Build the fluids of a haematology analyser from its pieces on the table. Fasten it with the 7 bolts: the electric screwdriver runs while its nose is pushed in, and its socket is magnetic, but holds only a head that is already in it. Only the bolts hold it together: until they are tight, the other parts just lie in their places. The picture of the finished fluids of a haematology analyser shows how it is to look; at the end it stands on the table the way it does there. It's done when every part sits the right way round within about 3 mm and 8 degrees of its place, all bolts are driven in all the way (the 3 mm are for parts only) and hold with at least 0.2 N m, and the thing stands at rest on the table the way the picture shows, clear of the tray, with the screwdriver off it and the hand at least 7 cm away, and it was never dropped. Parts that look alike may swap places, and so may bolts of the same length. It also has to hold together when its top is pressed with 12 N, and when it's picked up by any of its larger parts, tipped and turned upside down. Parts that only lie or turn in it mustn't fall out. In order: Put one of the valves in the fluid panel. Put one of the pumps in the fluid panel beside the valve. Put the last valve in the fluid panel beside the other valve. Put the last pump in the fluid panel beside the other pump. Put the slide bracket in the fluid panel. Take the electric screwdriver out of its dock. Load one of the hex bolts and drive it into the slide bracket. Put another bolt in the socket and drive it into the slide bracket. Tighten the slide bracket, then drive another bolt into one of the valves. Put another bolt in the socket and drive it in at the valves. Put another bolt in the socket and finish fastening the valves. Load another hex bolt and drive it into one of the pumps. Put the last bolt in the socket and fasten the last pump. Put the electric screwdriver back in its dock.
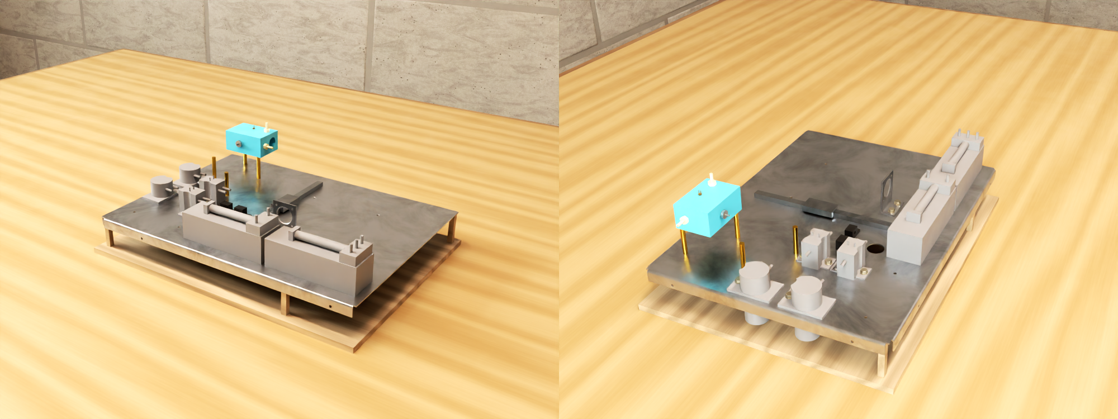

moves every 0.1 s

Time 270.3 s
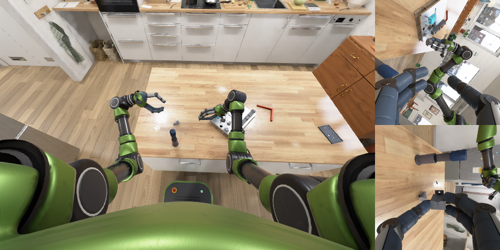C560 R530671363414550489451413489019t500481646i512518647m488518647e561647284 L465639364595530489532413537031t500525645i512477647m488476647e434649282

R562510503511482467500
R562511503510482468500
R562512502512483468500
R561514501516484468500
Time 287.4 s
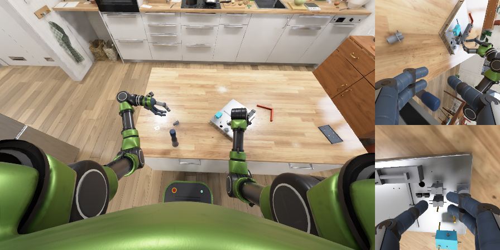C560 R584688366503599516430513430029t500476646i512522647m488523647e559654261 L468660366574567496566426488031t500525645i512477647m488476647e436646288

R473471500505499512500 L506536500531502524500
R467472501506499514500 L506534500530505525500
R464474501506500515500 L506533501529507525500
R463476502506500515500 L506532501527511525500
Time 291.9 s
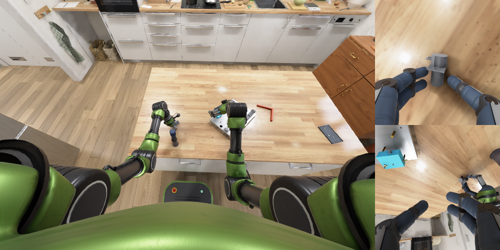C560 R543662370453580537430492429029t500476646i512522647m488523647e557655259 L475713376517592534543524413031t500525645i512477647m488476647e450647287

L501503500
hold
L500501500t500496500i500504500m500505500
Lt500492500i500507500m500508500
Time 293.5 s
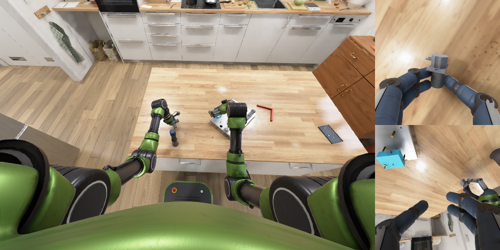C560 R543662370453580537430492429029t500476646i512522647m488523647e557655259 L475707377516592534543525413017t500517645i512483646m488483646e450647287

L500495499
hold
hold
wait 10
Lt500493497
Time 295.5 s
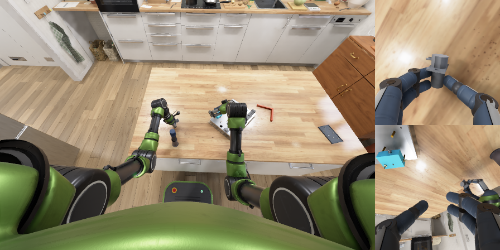C560 R543662370453580537430492429029t500476646i512522647m488523647e557655259 L475707377517592534543525413016t500517644i512484646m488483646e450647286

R497504501 L509495499502503497500
R494509503 L518490499505506493500
R493512505 L528485499507510489500
R492513505 L536481499509512486500
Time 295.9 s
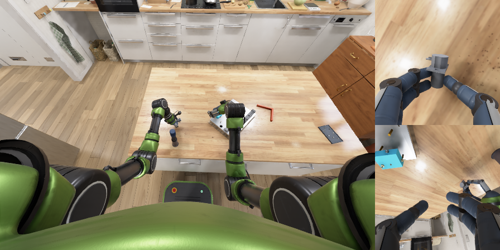C560 R542665371453580537430492429029t500476646i512522647m488523647e556655259 L481704377525590537539526412016t500517644i512484646m488483646e450648285

L545477499511515483500
R497504501 L551474499512517480500
L555472499513519479500
L555471499514519478500
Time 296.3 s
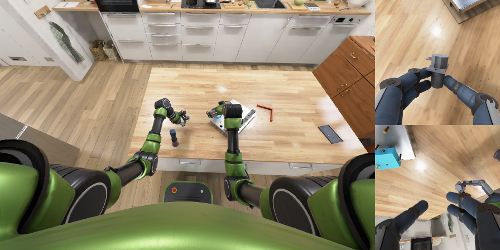C560 R540667372453580537430492429029t500476646i512522647m488523647e556655259 L495697377547578541530529409016t500517644i512484646m488483646e452648284

L555471500514519479500m500505499
L552472499513518479500
L547475500511516481500
L540479499510514484500m500506498
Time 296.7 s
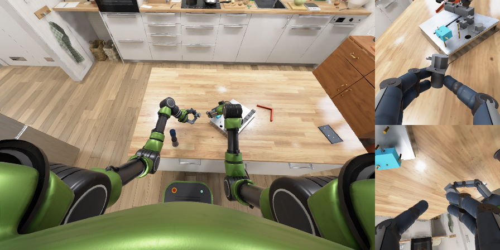C560 R540667372453580537430492429029t500476646i512522647m488523647e556655259 L517686377575555537517539409016t500517644i512484646m488483647e454647287

L532483500508511487500
L526486499507509490500
L523488500505507491500
L519490500504506492500
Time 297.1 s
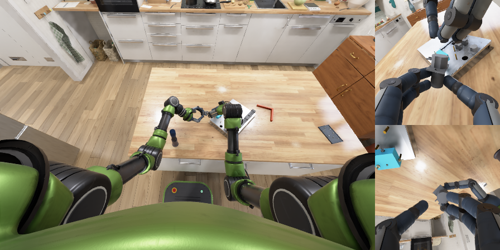C560 R540667372453580537430492429029t500476646i512522647m488523647e556655259 L526680377585542532512544411016t500517644i512484646m488483646e457645291

L512494499503504495500
hold
hold
L500499499
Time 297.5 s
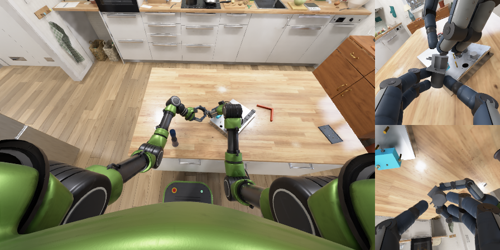C560 R540667372453580537430492429029t500476646i512522647m488523647e556655259 L531678377589536530511547412016t500517644i512484646m488483646e458644292

hold
hold
Lt500494498
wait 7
Li500507497
hold
hold
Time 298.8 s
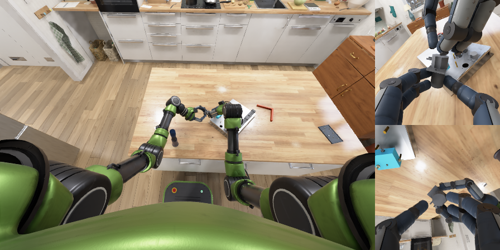C560 R540667372453580537430492429029t500476646i512522647m488523647e556655259 L531678377588536530511547412016t500517644i512484646m488483646e458644292

hold
hold
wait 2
R499501500500502501500
R498503500500503501500
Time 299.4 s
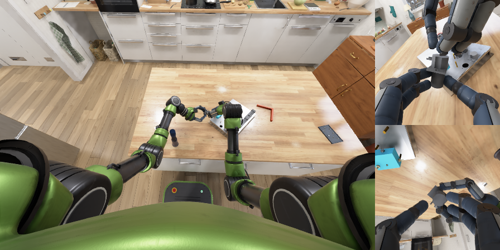C560 R540667372453579538429491430029t500476646i512522647m488523647e556655259 L531678377588536530511547412016t500517644i512484646m488483646e458644292

R496505502499503501500
R495507503
R495507503
R495507503
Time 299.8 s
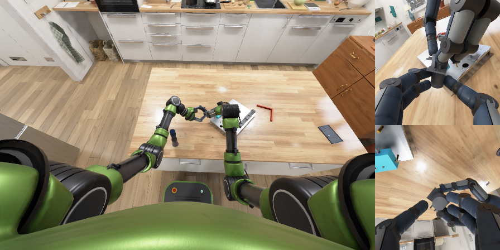C560 R539670373453580538428490432029t500476646i512522647m488523647e556654259 L531678377588536530511547412016t500517644i512484646m488483646e458644292

R496505502
R497503501
hold
hold
Rt500503500i500498500m500497500
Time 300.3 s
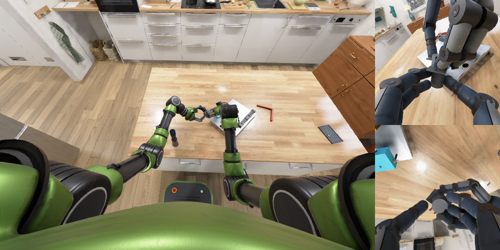C560 R538671374453580538428490432029t500476646i512522647m488523647e556654259 L531678377588536530511547412016t500517644i512484646m488483646e458644292

Rt500511500i500489500m500493500
Rt500506500
Rt500506499i500494499m500493499
Rm500496499
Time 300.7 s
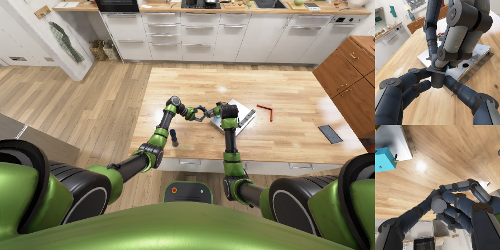C560 R538671374453580538428490432017t500482646i512517648m488516647e556654259 L531678377588536530511547412016t500517644i512484646m488483646e458644292

Rt500506498i500496498
Rt500509497i500493498m500496498
Rt500511496i500491497m500494498
Ri500490497
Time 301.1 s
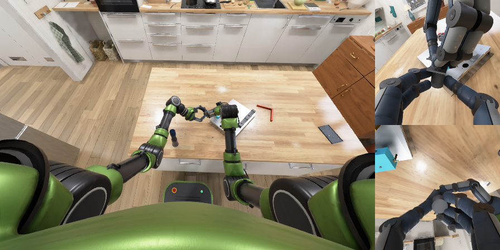C560 R538671374453580538428490432014t500485645i512517647m488516647e556654259 L531678377588536530511547412016t500517644i512484646m488483646e458644292

Li500506498
hold
hold
hold
hold
hold
Rt500508497
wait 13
Ri500489496
hold
hold
hold
Lt500497499i500502499m500502499
Lt500501500i500499500m500499500
Lt500502500i500498500m500498500
Lt500503500i500497500m500497500
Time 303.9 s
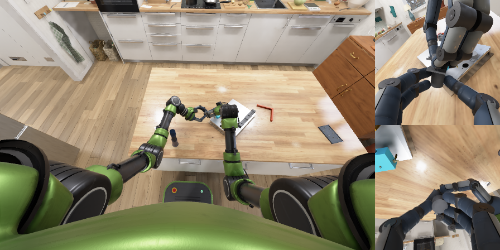C560 R538671374453580538428490432014t500484645i512517647m488515647e556654259 L531678377588536530511547412020t500519645i512482646m488482646e458644292

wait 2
Lt500502500i500498500m500498500
Lm500498500
L498498498t500502501i500498501
L495497497
L490495495
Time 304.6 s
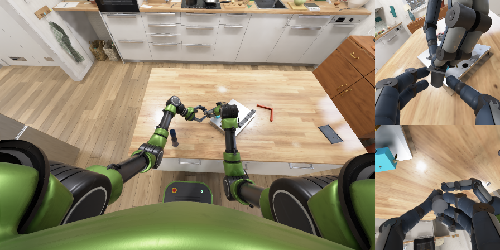C560 R538671374453580538428490432014t500484645i512517647m488515647e556654259 L530678377588536530511547412027t500523645i512478647m488478646e457644292

L486494494
R504502498499503500500 L485493494
R510506496496508499500 L485493494
R518510493493513498500 L485493494
